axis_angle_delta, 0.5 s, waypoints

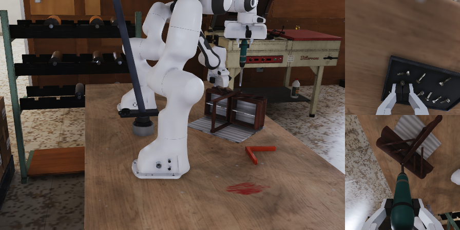R 507 72 397, 0 0 -100, -97 26 0, 31. L 590 632 15, -1 0 -100, 26 -97 0, 2. Camera -231 -1581 674, 22 91 -34, 98 -22 3

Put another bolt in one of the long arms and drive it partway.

right position: -5.4 7.0 7.4; rotation: 0.14 -0.99 -0.09 0.5; gripper: 0.0
left position: -1.6 -6.3 6.1; rotation: -0.13 0.37 0.92 20.9; gripper: 0.0
